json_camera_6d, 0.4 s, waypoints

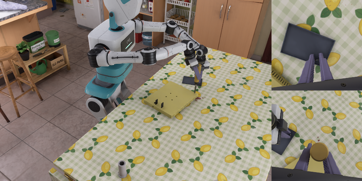R 420 -98 1710, 42 70 58, 7 61 -79, 31. L 470 -70 1939, 2 79 61, 98 -15 16, 15. Base. Camera 1153, -2 -79 -61
{"right": {"position": [0.420, -0.098, 1.710], "rotation": [0.907, -0.371, -0.201, 0.074, 0.608, -0.791], "gripper": 0.031}, "left": {"position": [0.470, -0.070, 1.939], "rotation": [-0.218, -0.592, 0.776, 0.976, -0.149, 0.161], "gripper": 0.015}, "base": [0.000, 0.000, 0.000]}

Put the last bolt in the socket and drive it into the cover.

{"right": {"position": [0.420, -0.096, 1.713], "rotation": [0.907, -0.372, -0.200, 0.075, 0.608, -0.790], "gripper": 0.000}, "left": {"position": [0.469, -0.062, 1.942], "rotation": [-0.219, -0.592, 0.776, 0.976, -0.149, 0.161], "gripper": 0.015}, "base": [0.000, 0.000, 0.000]}
